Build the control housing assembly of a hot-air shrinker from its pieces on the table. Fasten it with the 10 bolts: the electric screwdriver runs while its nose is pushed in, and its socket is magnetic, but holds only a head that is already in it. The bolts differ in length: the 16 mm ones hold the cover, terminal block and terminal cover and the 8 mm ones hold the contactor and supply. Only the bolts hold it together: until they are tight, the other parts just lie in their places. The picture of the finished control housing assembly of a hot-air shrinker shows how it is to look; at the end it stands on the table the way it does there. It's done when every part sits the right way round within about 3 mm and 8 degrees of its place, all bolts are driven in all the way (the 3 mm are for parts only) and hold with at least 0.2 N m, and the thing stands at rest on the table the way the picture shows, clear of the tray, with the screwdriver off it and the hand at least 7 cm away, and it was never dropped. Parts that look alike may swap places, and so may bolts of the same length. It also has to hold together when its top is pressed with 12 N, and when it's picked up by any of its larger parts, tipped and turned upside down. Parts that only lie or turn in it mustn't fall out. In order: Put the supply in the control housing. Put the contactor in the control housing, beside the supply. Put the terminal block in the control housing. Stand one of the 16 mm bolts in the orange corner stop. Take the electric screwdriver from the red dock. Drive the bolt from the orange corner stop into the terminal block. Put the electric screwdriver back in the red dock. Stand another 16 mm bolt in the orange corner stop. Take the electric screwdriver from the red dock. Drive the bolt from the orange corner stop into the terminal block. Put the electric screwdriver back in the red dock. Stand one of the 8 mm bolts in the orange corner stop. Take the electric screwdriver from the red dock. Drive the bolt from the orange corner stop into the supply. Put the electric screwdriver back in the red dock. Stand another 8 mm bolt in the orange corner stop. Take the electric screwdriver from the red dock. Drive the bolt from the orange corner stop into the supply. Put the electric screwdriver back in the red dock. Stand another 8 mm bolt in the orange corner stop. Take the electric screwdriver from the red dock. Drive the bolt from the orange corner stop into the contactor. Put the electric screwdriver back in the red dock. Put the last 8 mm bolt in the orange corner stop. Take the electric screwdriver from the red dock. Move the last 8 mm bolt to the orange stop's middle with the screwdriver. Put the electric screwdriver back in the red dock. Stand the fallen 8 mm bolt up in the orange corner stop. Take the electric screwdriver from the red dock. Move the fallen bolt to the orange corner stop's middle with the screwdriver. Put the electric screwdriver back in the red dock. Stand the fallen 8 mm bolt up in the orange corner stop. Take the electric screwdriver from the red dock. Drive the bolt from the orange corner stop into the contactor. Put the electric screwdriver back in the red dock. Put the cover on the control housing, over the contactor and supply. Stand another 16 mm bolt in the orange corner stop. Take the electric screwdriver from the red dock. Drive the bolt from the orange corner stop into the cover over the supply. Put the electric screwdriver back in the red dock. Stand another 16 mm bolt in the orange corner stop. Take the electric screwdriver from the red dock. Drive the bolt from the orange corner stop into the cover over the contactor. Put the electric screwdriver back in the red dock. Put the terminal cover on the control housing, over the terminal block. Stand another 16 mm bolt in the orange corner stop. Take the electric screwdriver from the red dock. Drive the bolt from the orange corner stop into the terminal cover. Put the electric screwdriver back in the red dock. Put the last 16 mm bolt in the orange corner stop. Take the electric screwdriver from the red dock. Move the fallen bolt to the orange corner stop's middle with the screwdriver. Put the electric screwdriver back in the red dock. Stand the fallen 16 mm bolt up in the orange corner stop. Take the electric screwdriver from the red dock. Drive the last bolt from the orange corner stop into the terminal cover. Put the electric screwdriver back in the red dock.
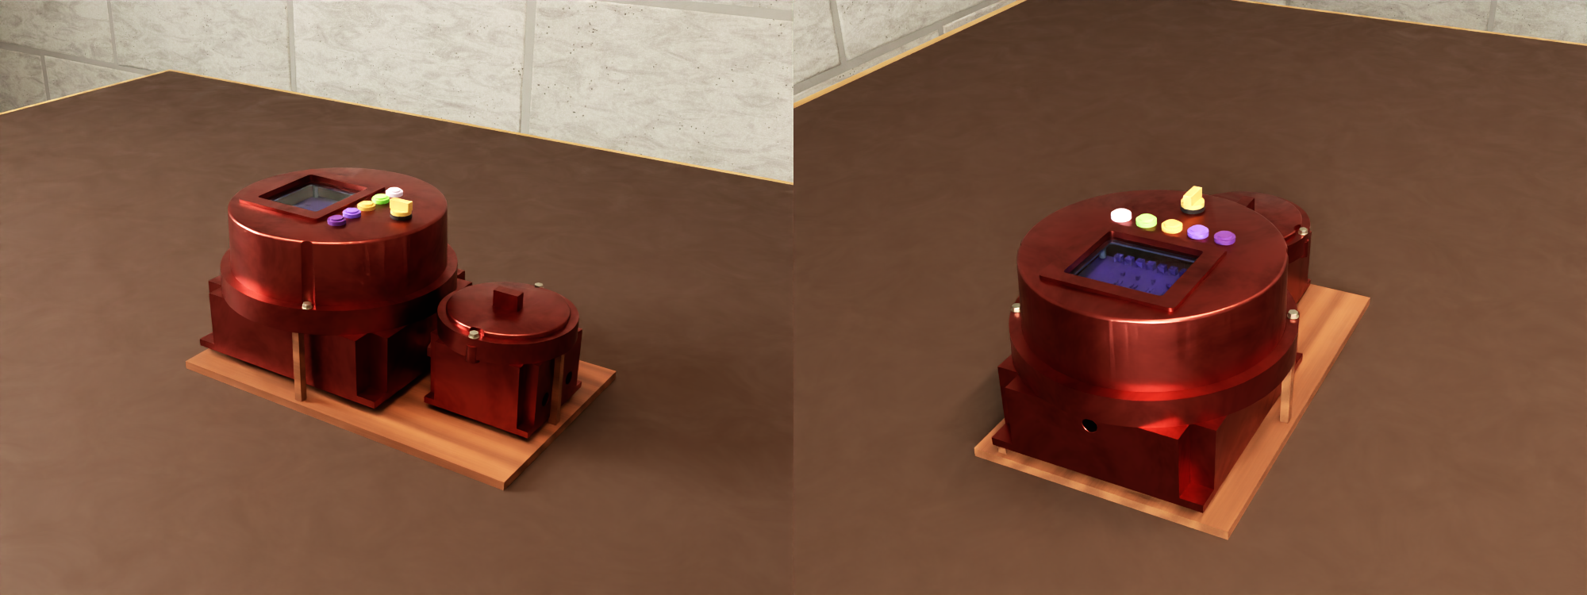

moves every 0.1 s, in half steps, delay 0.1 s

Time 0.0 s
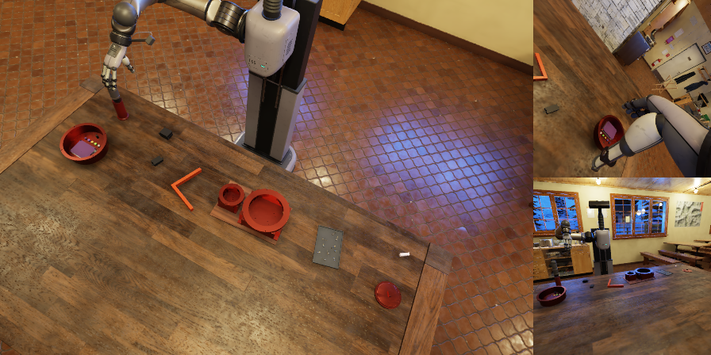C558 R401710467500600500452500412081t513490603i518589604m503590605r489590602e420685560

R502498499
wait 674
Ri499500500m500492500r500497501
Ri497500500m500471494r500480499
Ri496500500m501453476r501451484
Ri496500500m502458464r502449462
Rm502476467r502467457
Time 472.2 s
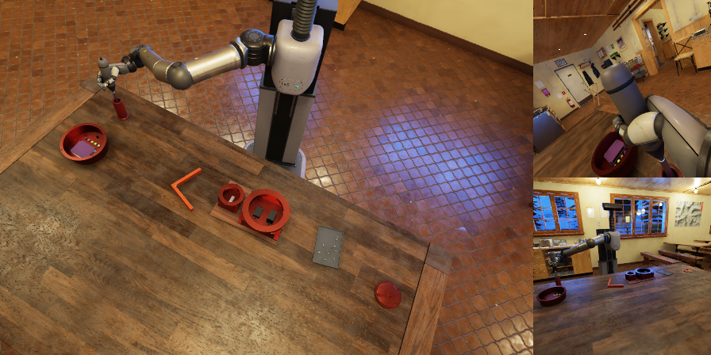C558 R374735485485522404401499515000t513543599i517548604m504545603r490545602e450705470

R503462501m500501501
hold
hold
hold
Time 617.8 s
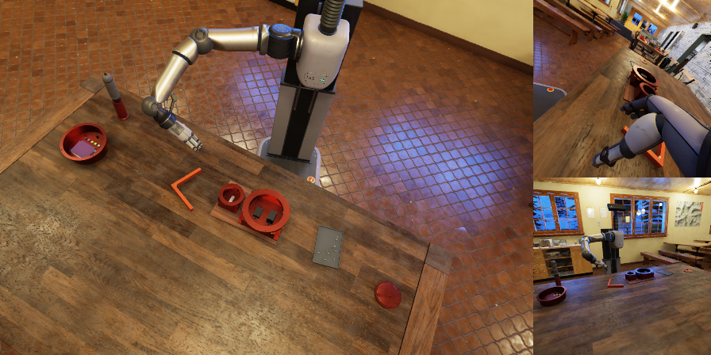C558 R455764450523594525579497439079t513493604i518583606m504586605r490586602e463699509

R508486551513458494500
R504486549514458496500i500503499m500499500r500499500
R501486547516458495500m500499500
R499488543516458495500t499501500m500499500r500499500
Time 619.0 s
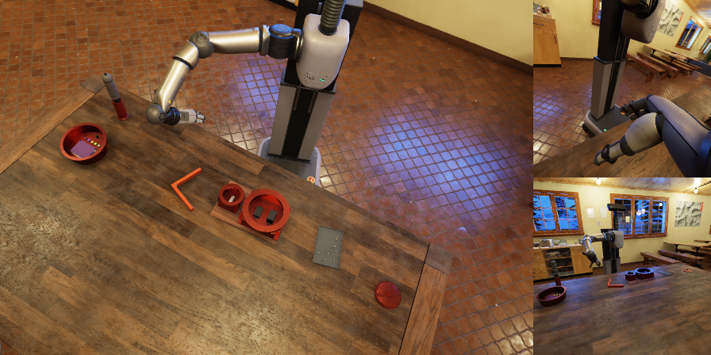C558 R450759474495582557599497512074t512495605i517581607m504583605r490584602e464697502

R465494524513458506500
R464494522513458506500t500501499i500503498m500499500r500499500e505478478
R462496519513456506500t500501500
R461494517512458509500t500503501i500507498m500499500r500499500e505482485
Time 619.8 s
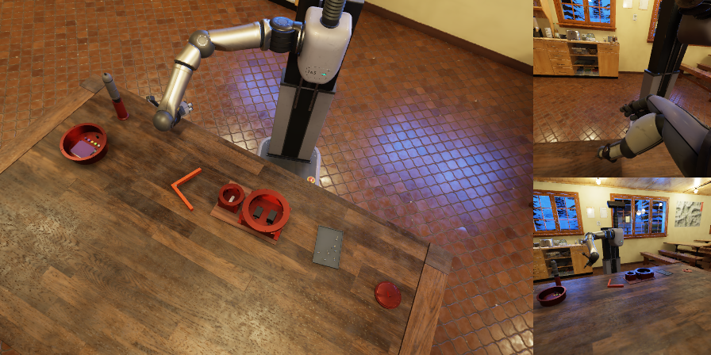C558 R436757481459570558580498560064t513504605i517581607m504580605r490582602e465691496

R457500517509458511500t500490499i501500498e504478500
R457500517507456512500e504476502
R458498519507456512500e503474505
R459498521506458513500i500501500e503472508
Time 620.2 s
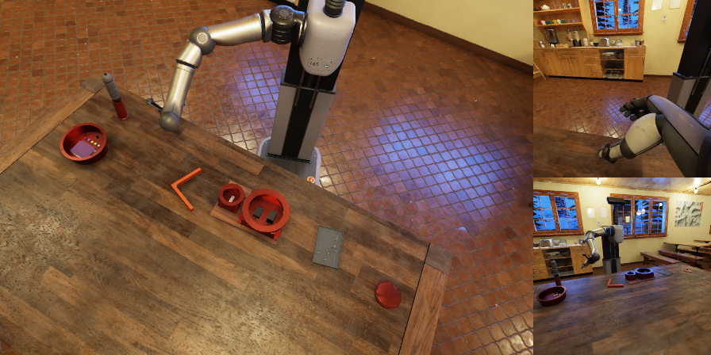C558 R427757484440564549562498579068t513500605i518580605m504580605r490582602e466687495

R459496521506458513500e502476515
R458496524504458514500e501482525
R458496524504458514500e504484528
R461496524504458514500e505484527
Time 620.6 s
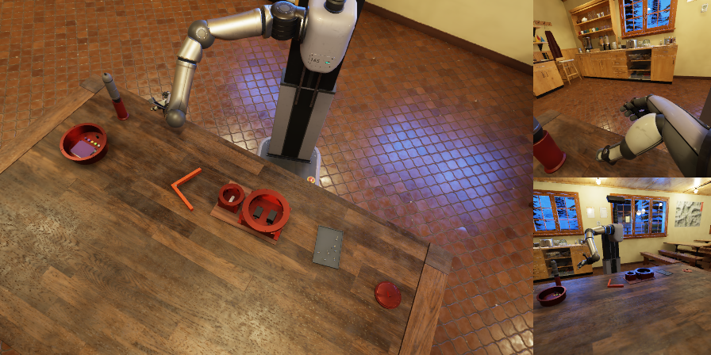C558 R419757487424556533539499592070t513498604i518581605m504581605r490582602e465683498

R460496523501458513500e510482524
R460496523501458513500e514480519
R458498524501458513500e518480514
R458498524500458514500e522484510
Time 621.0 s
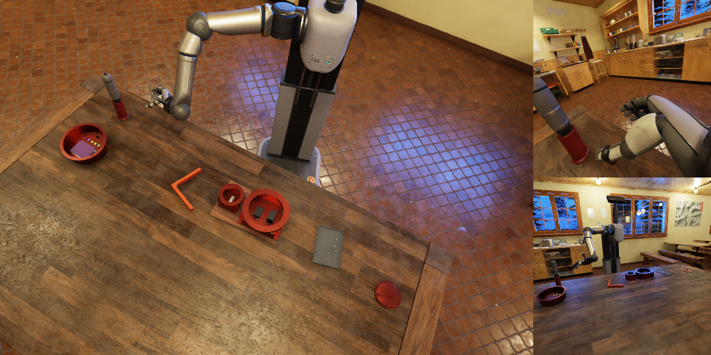C558 R411756491414549512514499599070t513498604i518581605m504581605r490582602e464679502

R458498524500458514500e525486506
R456496525498458515500e526490508
R454494528497460514500e524496509
R453494527497460514500e522502510
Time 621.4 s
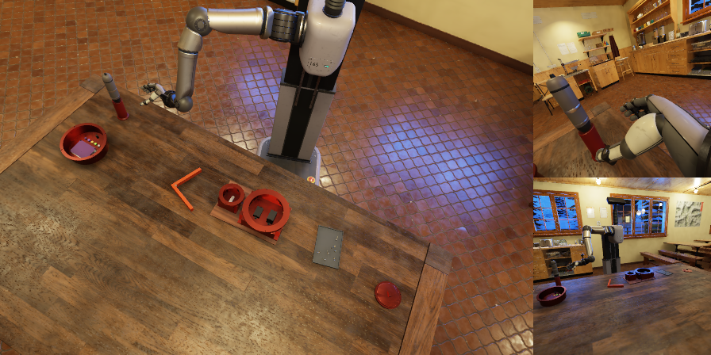C558 R403756494409541488487500599070t513498604i518581605m504581605r490582602e464675503

R453494527497460514500e519508512
R454496524495458515500e513514513
R454496524494458513500
R455496523494458513500
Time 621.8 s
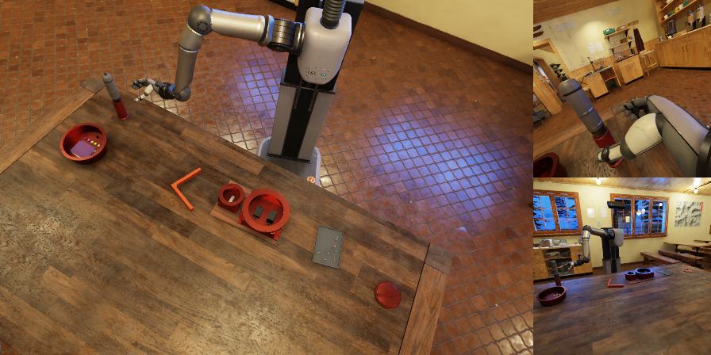C558 R394756498413533464462500593070t513498604i518581605m504581605r490582602e466676505

R458496519493462511500
R462500519494466509500
R471500513495474508500
R479498511497480507500
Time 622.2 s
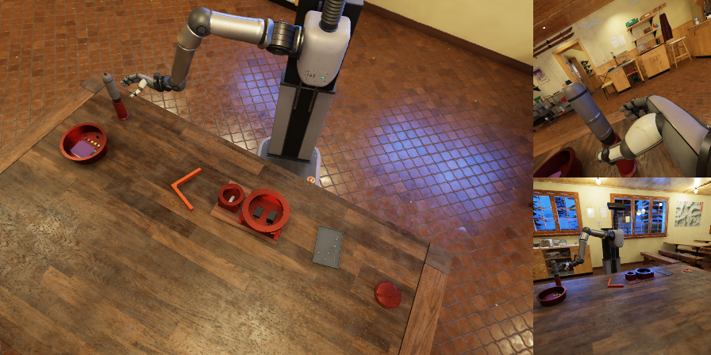C558 R386755501422525443441500581070t513498604i518581605m504581605r490582602e465679508

hold
R497498502
hold
R502498499500500500500
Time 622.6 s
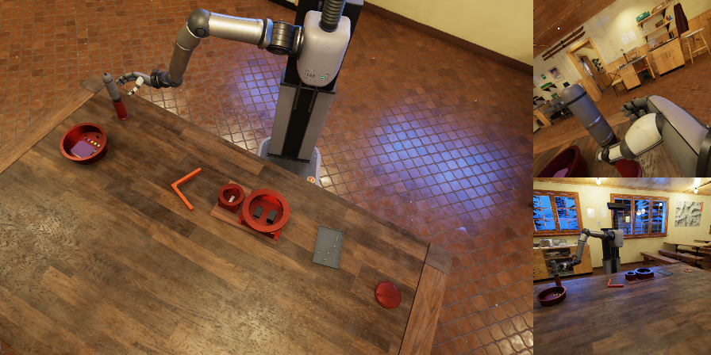C558 R384755502427522436434500575070t513498604i518581605m504581605r490582602e464682510

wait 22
R499498498
R492498491502500499500
R481498481
R468500471502500496500
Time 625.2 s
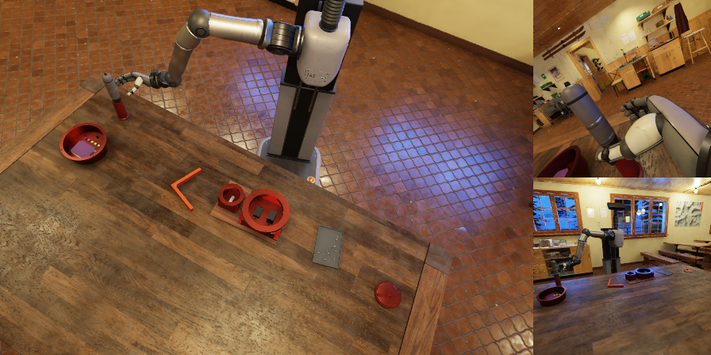C558 R382755501427522436434500575070t513498604i518581605m504581605r490582602e464682510

R459498464
R458498463503500498500
R462498462503500498500
R465498463
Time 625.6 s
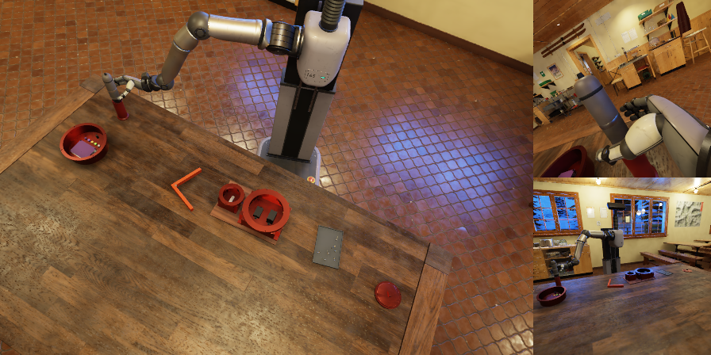C558 R376755496427524436434500575070t513498604i518581605m504581605r490582602e464685512

R468498463
R471496469
R475496475
hold
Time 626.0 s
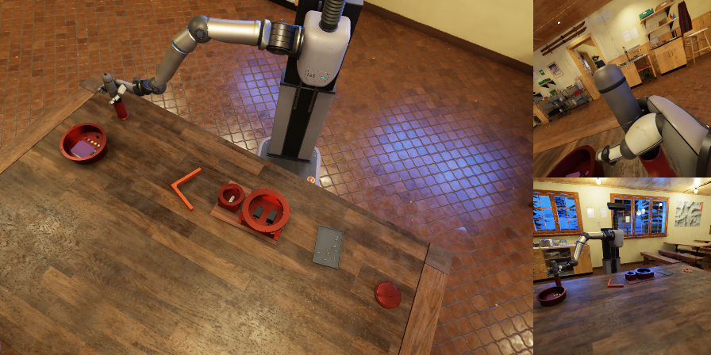C558 R369756489427525436434500575070t513498604i518581605m504581605r490582602e463691515

hold
R502496499
Rt500505500i500495500m500495500r500494500
Rt500512500i500488500m500488500r500487500
Rm500488500
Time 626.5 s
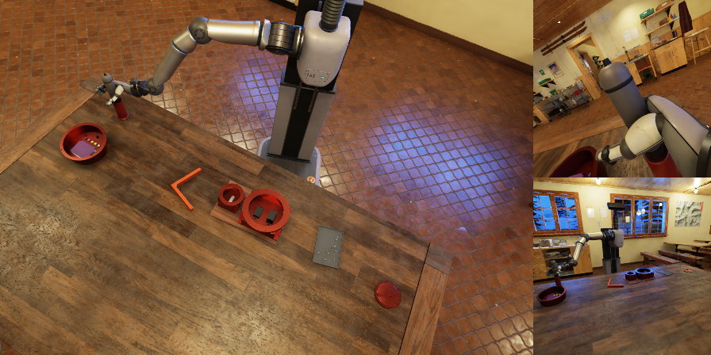C558 R367755488427525436434500575068t513499604i518580605m504580605r490580602e463693516

Rt500506500i500498500m500499500r500495500
Rt501517498i500492499m500496499r500498500
Rt502528494i499485498m500492499
Rt502528494i499483498m500489499
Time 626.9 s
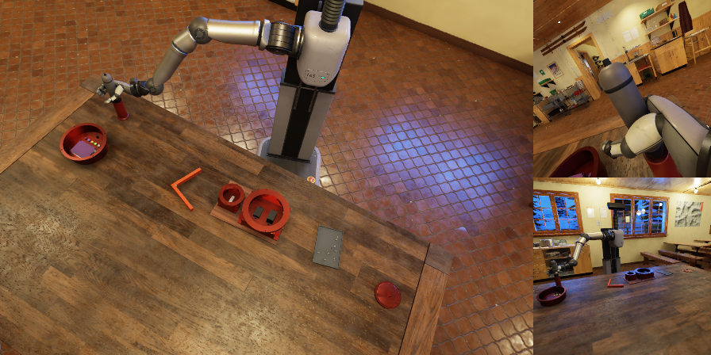C558 R367755488427525436434500575047t513511604i518570605m504572605r490570602e463693516

Rt499489502i500504501m500500501
Rt498479504
hold
hold
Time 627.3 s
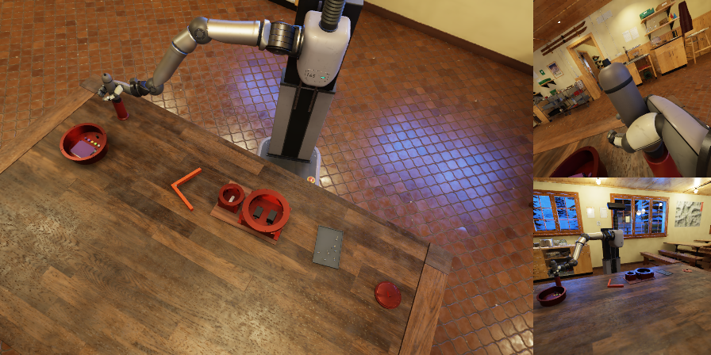C558 R367755488427525436434500575033t513520604i517564606m504566605r490569602e463693516

hold
hold
hold
Rt500505500i500495500m500496500r499495500
Rt501510499i500494499m500497499
